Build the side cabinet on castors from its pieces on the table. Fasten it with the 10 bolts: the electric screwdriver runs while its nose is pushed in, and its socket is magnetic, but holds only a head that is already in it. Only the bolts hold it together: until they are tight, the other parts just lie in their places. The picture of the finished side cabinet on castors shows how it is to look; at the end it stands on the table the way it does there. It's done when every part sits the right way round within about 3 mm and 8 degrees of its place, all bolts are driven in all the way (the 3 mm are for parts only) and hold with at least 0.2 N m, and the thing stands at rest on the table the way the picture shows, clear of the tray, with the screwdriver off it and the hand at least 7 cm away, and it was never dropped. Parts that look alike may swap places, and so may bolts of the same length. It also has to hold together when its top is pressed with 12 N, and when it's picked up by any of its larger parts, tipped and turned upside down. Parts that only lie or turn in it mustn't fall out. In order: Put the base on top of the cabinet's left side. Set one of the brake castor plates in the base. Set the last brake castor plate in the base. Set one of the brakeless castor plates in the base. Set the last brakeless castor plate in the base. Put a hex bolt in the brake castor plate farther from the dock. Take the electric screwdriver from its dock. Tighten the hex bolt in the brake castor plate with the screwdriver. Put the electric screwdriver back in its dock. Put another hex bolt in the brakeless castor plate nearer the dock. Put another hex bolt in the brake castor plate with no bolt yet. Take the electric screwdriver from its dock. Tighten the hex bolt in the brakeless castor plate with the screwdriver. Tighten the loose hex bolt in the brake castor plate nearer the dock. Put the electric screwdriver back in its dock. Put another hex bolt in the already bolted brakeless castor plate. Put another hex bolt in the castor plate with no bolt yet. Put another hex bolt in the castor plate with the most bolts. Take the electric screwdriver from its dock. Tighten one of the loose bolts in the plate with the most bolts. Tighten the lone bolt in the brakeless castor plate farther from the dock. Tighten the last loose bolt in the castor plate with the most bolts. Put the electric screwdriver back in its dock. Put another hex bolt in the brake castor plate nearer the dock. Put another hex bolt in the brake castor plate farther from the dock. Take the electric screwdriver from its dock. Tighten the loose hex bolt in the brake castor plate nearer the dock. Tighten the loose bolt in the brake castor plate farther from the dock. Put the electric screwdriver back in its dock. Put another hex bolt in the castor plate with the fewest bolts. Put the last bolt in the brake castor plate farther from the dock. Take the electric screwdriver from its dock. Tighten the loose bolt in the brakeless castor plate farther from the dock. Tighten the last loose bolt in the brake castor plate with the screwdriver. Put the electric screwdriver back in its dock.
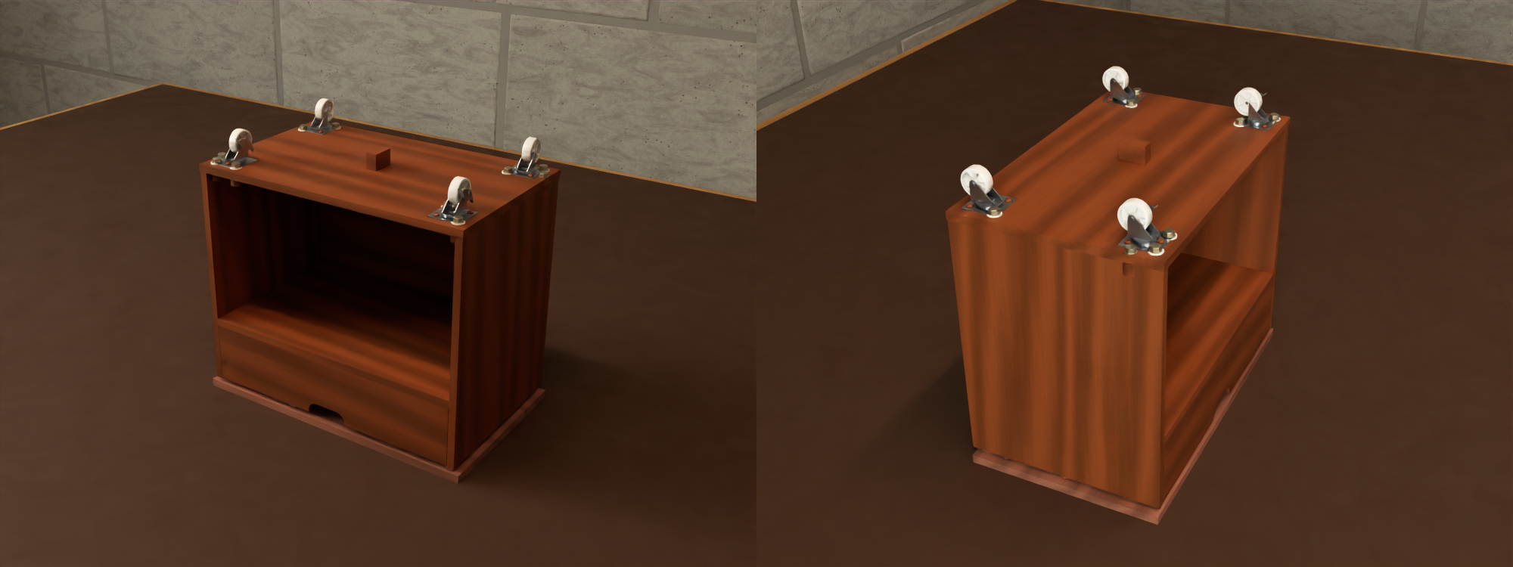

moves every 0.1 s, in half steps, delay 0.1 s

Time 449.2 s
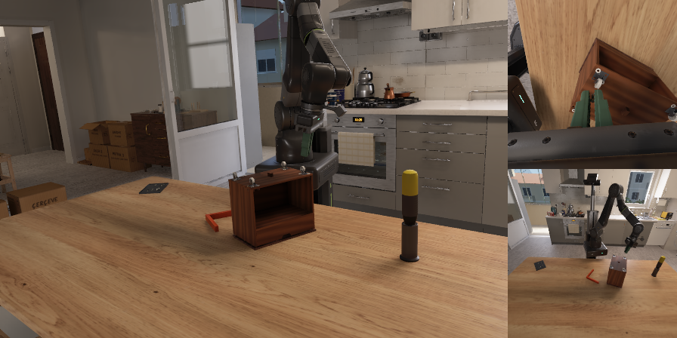C512 R535563563482597515456505410006e545444623

R505520491
R500512500498498499500
hold
hold
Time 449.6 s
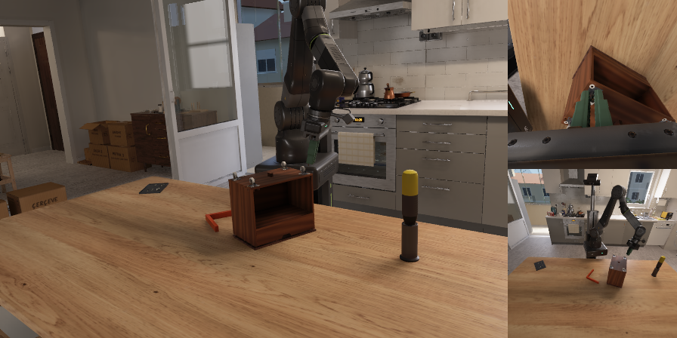C512 R537567560480597512459503409006e547446619

hold
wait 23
R498502503
R498506503
R498508503
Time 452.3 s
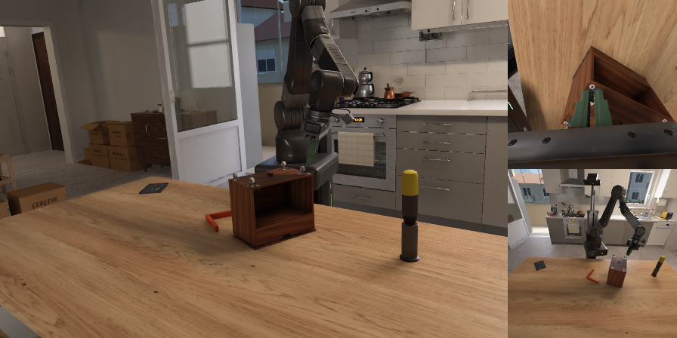C512 R537568560480597512460503409006e547446619

R499510504
R499510504
R499510502
R499510502
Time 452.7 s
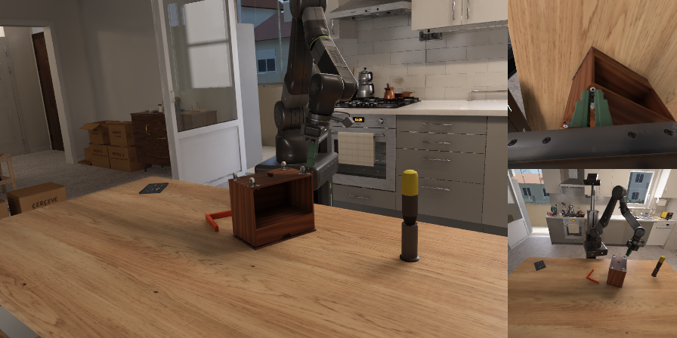C512 R537570561480597512460503409006e547447617

R499510502
R499506502
R499504502
hold
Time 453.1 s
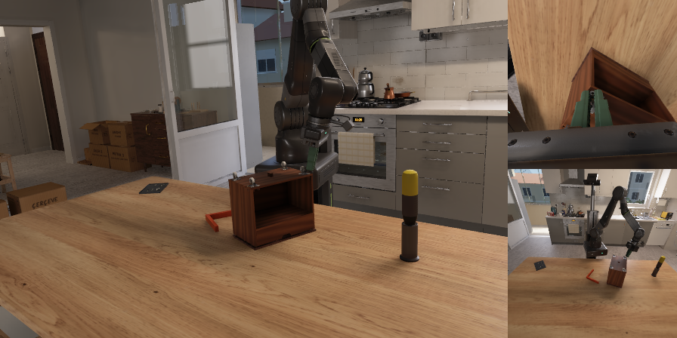C512 R537572560480597512460503409006e548448616

R500502503
hold
R499500502
hold
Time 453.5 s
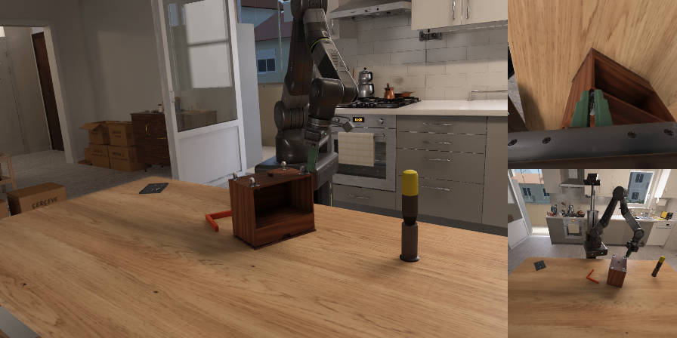C512 R537573560480597512460503409006e548448616

R499500502
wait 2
R499500502
R499502502
R499504502
R499504502
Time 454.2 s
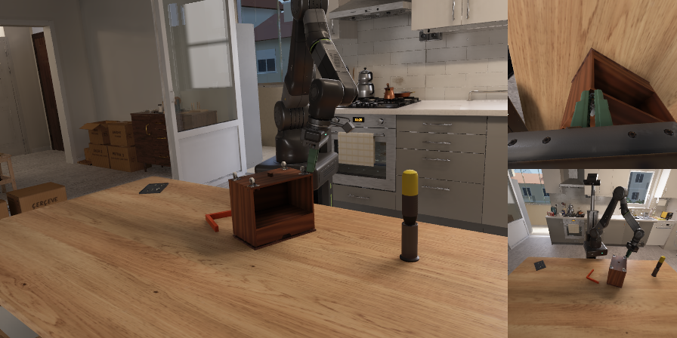C512 R537573560480597512460503409006e548448615

R499502502
R499502502
R499502504
hold
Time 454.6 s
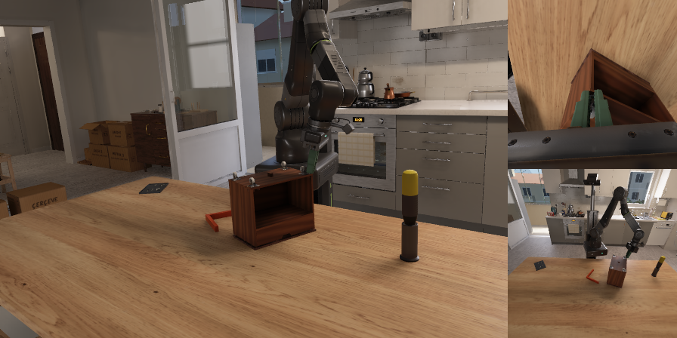C512 R537574560480597512460503409006e548448614

R499500502
R499500502
hold
R499502502
hold
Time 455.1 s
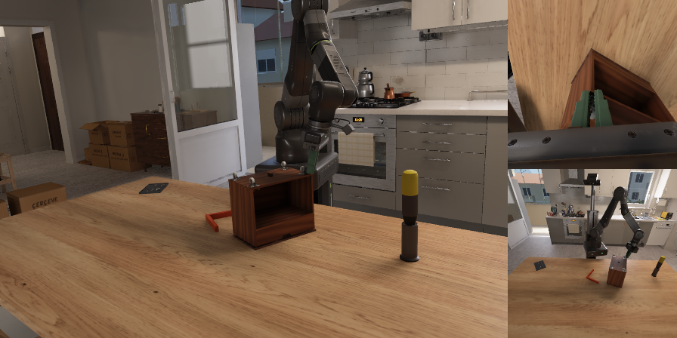C512 R537575560480597512460503409006e548449614

hold
hold
hold
hold
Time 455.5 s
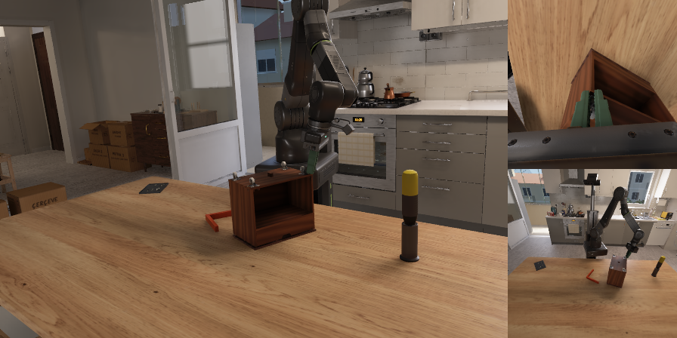C512 R537575560480597512460503409006e548449614

hold
R499502502500500500514
R499502502500500500508
hold
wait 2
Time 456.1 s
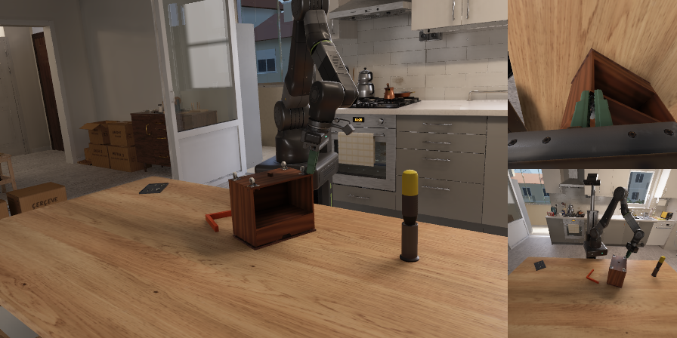C512 R537575560480597512460503409009e548449614

hold
R500496503
R502494501
R504490501
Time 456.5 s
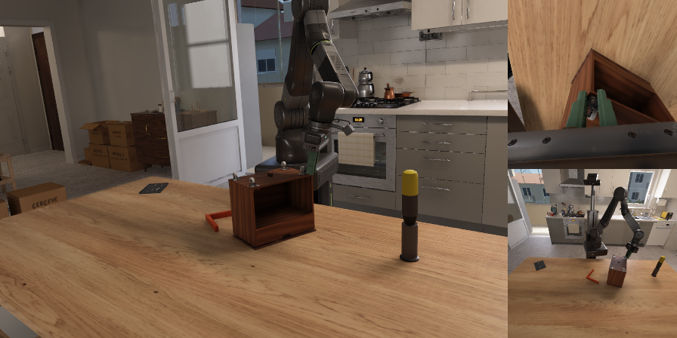C512 R537575560480597512460503409014e548449614

R506484499
R506478499
R503476500
R498478503
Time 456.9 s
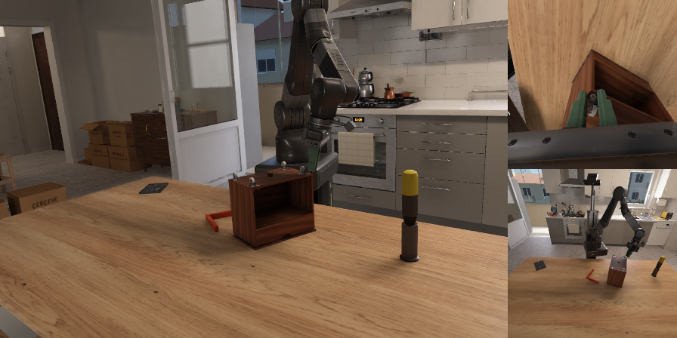C512 R538572560480597512460503409014e548448616

R494486505
R489490507
R489494507
R492498507
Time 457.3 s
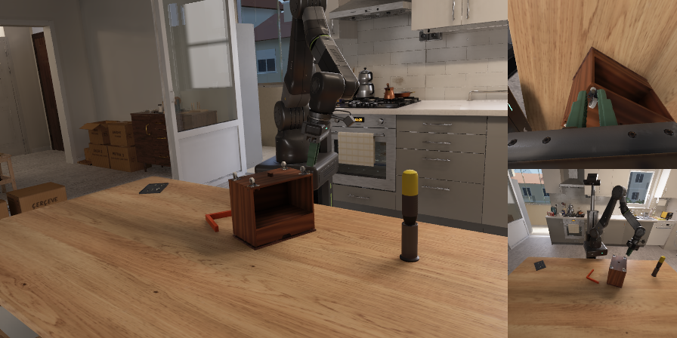C512 R538568560480597512460503409014e547446618

R495500504
hold
R499498502
hold
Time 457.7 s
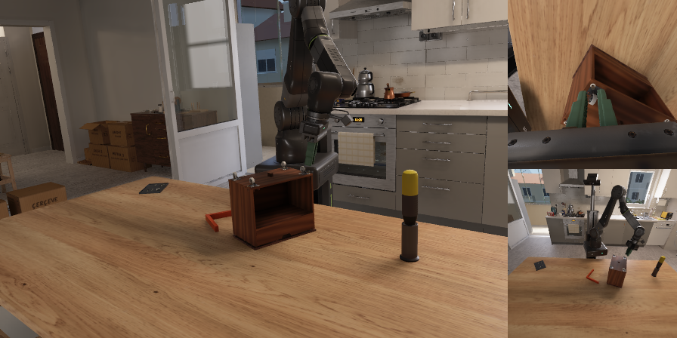C512 R536568561480597512460503409014e547446619

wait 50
R499498502500500500540
R504488498498500499540
R509472492498498499540
R525462474500488497540
R544460453502476494525
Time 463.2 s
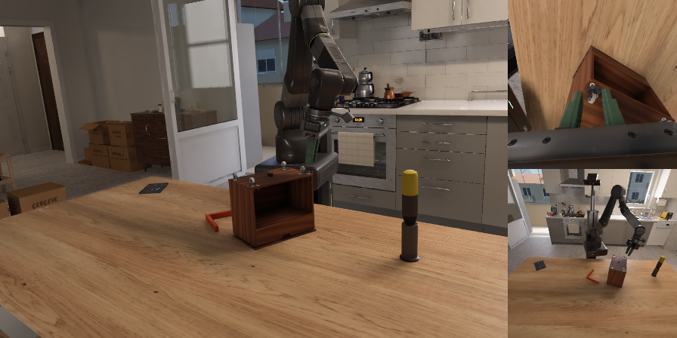C512 R538565560480597512460503408037e547445620

R558464439502470491500
R564470431500466490500
R567476430500466490500
R567482430500466490500
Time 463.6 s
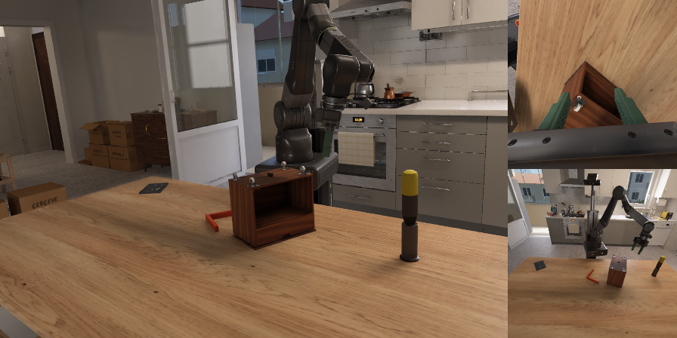C512 R549558547483598509481505402062e550447617

R565488429500464490500
R565490429500464490500
R565492429499466489500
R566494432499466489500
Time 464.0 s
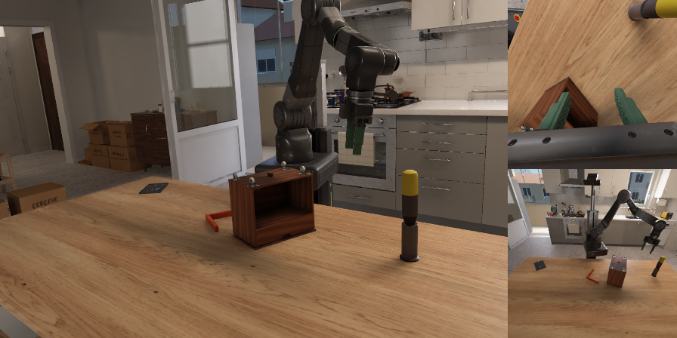C512 R564555531488599505508506401062e556454608

R563496435497464490500
R562500437497466490500
R558504439497468490500
R553508445499470492500
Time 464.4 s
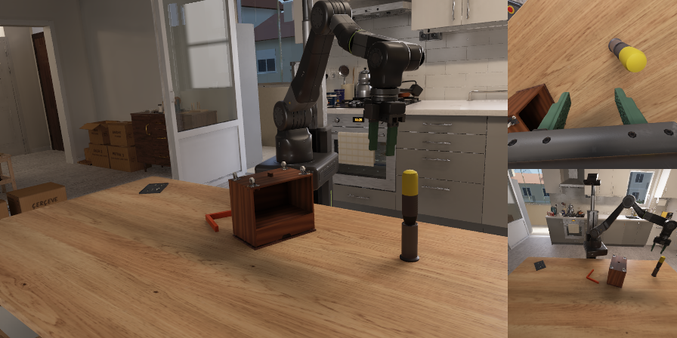C512 R579554516495600502535504406062e563463599

R543512457498474493500
R533514467496480495500
R520516480498488496500
R510516490
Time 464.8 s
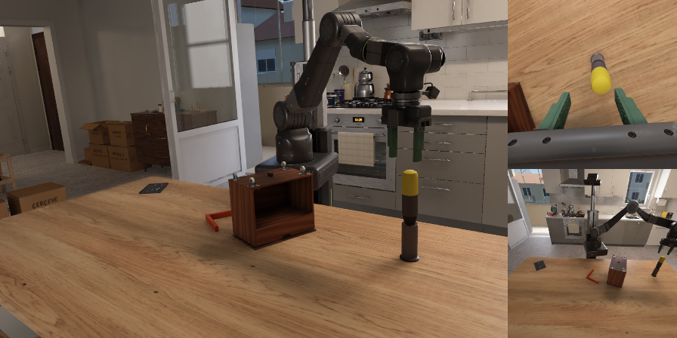C512 R589557505499600500553501415062e568472591

R504510498
R502502501
hold
hold
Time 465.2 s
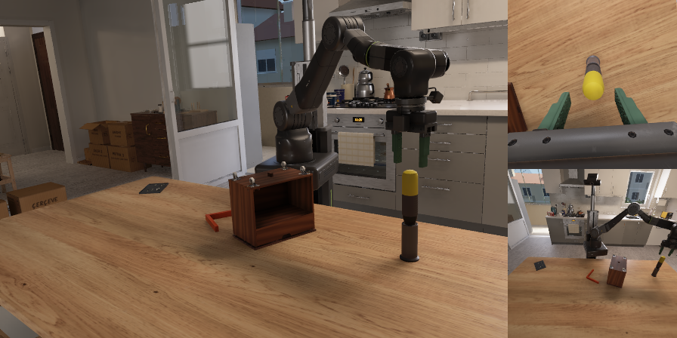C512 R590560504500600500554500416062e569475589

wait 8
R499504502
R499520502
R499538502
R500552503
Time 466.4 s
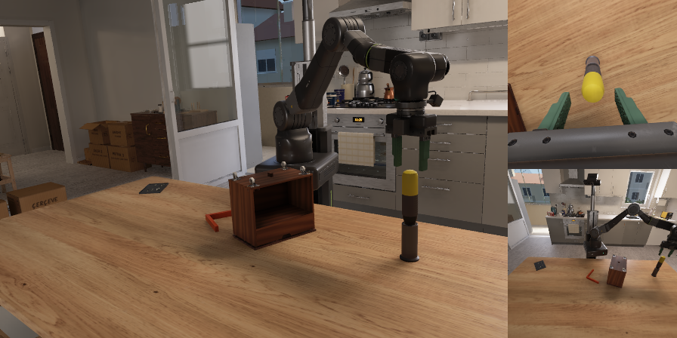C512 R590563503500600500554500416062e569475589

R500560503
R499558502
R498550503
R499536502
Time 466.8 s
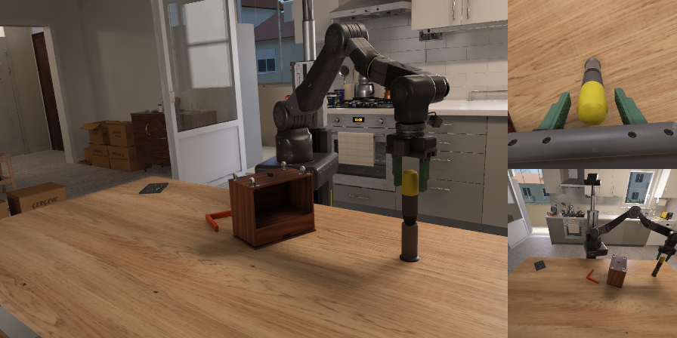C512 R590576503500600500554501416062e570480586

R500524503
R500514503
R499504502
R499500502
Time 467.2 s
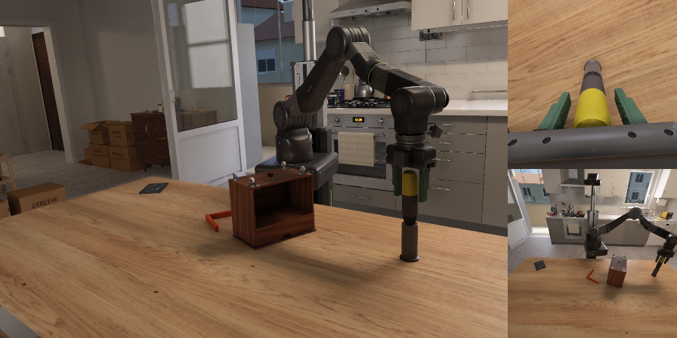C512 R590581503500600500554500416062e571482584

R498498503500500500460
R500498503500500500460
R500498503500500500460
hold
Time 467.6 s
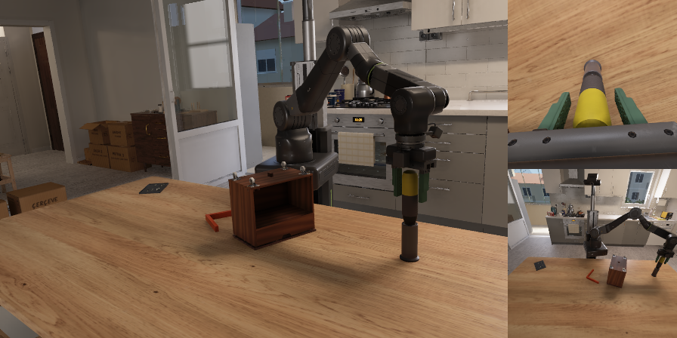C512 R590581503500600500554501416060e571482584

R499498502498500499460
R498498503500500500490
R498498503500500500490
R498498503500500500490
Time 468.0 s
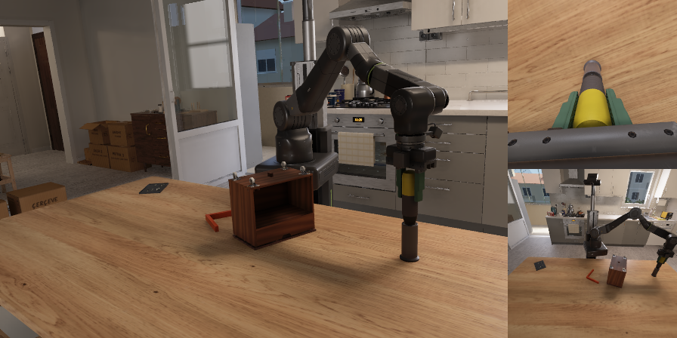C512 R590581503500600500554500416037e571482584

hold
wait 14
R499496502
R499482502
R498462503
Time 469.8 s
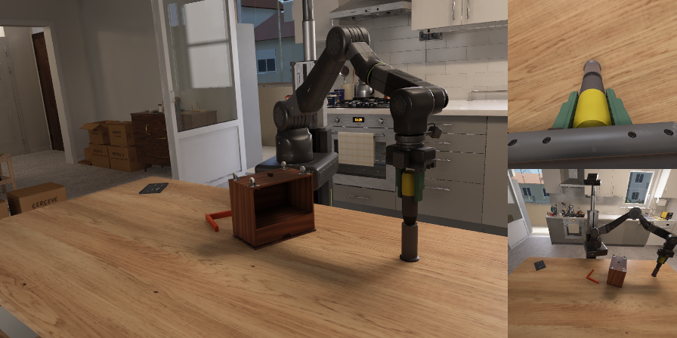C512 R590581503501600500554500416037e571482584

R499430504
R501410506
R500398503
R500396503500504500500
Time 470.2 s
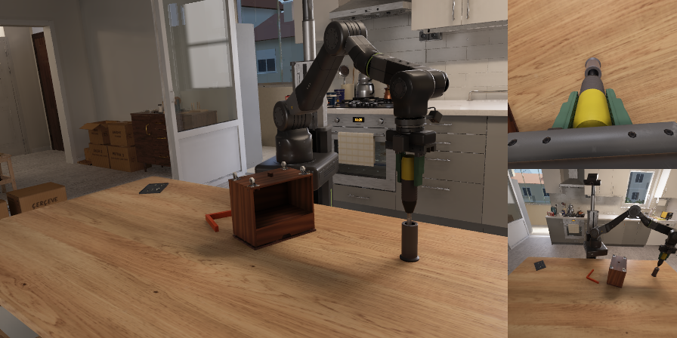C512 R590569504500600500554500416037e569477587

R491394511499512502500
R478398526499520502500
R461410543500524500500
R448424554500526500500
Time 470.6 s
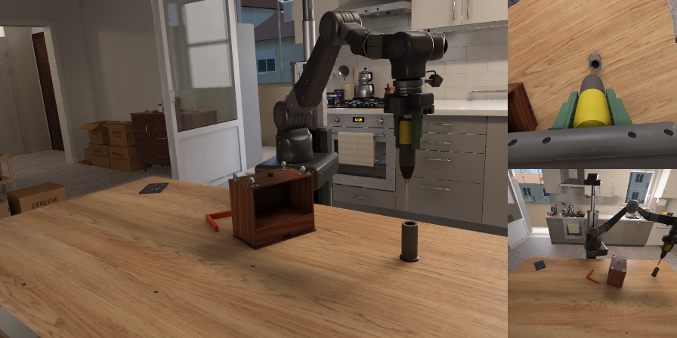C512 R588547506499600500547500412037e566469594

R441438563500528500500
R438448571500528500500
R435456574500526500500
R434462575500526500500
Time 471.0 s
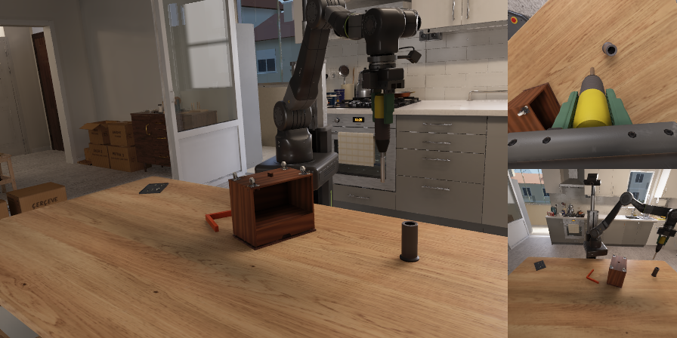C512 R576533519500600500528500404037e558455607

R433468577500526500500
R430472577500528500500
R428476576502528501500
R428478576502526501500
